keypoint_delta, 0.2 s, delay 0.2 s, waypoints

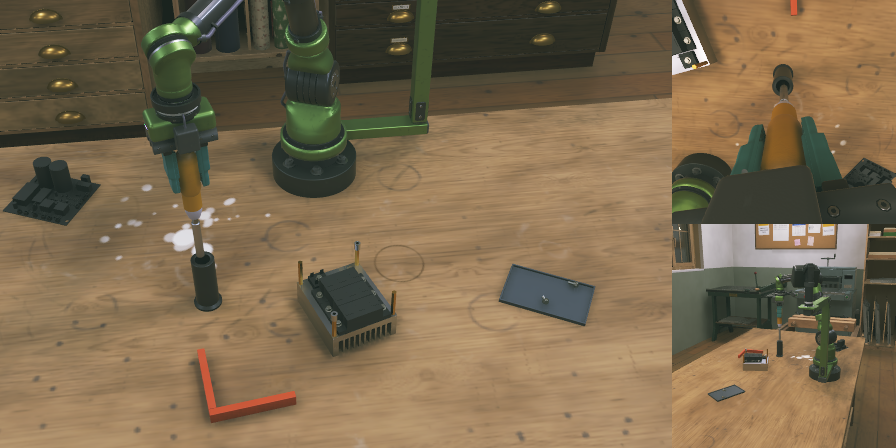R -221 799 1012, 1 100 0, -92 1 -38, 34. Camera 1070, 0 66 75, 100 0 0

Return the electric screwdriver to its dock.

R502570501465501488528500514
